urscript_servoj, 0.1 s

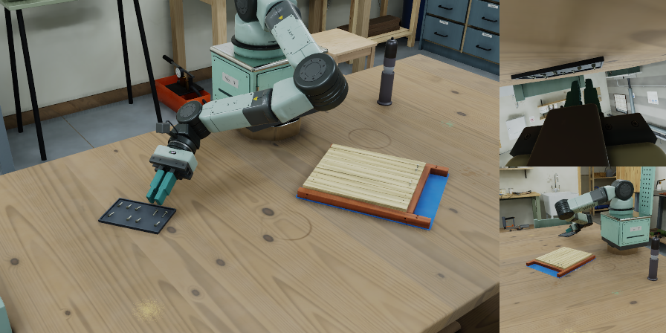R joints 10 103 -53 126 8 -78 -106, 213 -479 44, 45 -76 -47, 86 51 0, 11. Camera 1258 -960 778, -71 50 -50, 58 82 0
servoj([0.1665, 1.7906, -0.9293, 2.2012, 0.1378, -1.3604, -1.8556])
rq_move(225)

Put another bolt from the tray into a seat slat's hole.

servoj([0.1669, 1.7940, -0.9262, 2.1969, 0.1420, -1.3587, -1.8570])
